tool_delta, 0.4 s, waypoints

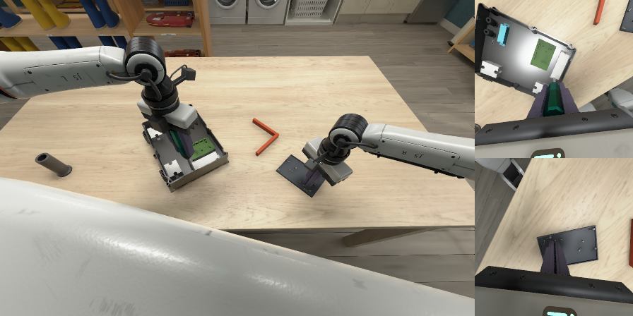R 240 553 257, 0 100 0, -44 0 90, 2. L -155 428 305, 1 100 0, 90 -1 -44, 29. Base. Camera 569, 0 84 54, 100 0 0

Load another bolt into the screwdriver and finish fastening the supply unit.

R500500500500500499498 L499499501500501500471 B501500500
